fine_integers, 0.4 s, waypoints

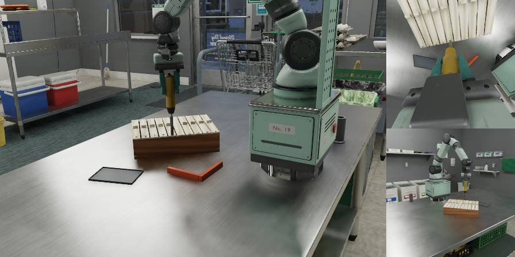R 401 94 241, 0 0 -100, -75 -66 0, 37. Camera -332 1118 513, 51 -80 -31, -85 -53 -3
40129,9447,24133,28598,-12923,5,3699

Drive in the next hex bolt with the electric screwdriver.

40044,9352,23696,28549,-12900,-51,39
